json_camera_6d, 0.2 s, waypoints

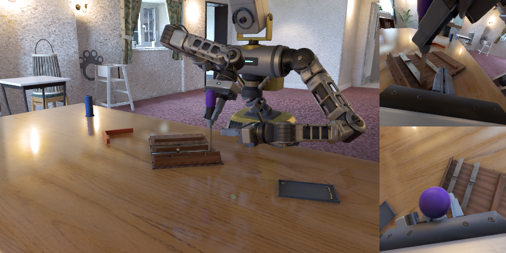R 68 -35 1057, -39 91 -12, -66 -19 73, 29. L 120 18 1097, -79 0 62, 60 -21 77, 2. Base. Camera 1151, 0 -97 -26
{"right": {"position": [0.068, -0.035, 1.057], "rotation": [-0.639, -0.364, -0.678, -0.662, -0.187, 0.725], "gripper": 0.029}, "left": {"position": [0.120, 0.018, 1.097], "rotation": [-0.126, -0.978, -0.163, 0.604, -0.207, 0.770], "gripper": 0.002}, "base": [0.000, 0.000, 0.000]}

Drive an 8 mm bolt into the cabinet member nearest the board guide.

{"right": {"position": [0.068, -0.032, 1.059], "rotation": [-0.642, -0.356, -0.679, -0.662, -0.190, 0.725], "gripper": 0.000}, "left": {"position": [0.120, 0.019, 1.097], "rotation": [-0.127, -0.978, -0.164, 0.604, -0.207, 0.770], "gripper": 0.000}, "base": [0.000, 0.000, 0.000]}
